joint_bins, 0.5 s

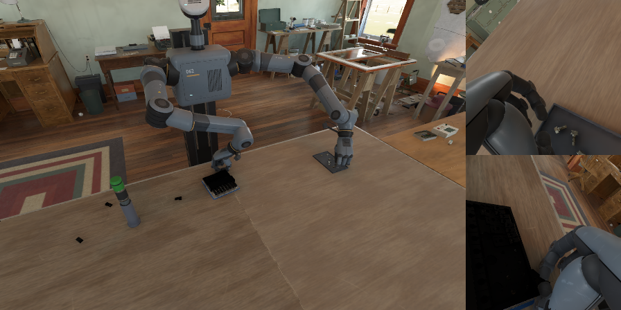R joints 75 25 -94 99 98 -98 -141, 388 -31 1, 0 0 -100, -63 -78 0, 0, tips 17 37 107, 24 51 109, 6 44 65, -13 42 58. L joints 46 80 -68 75 121 -35 -44, 594 480 24, 0 -1 -100, -87 49 0, 5, tips 17 -31 108, 25 -61 109, 6 -44 75, -13 -40 67. Torso joints 617. Base. Camera 1181 -288 722, -74 30 -60, 38 92 -2

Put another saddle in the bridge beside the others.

127 129 128 132 128 129 132 0 128 128 128 128 128 128 128 128 128 128 128 128 128 128 128 128 128 128 128 12 128 128 128 128 128 128 128 128 128 128 128 128 128 128 128 128
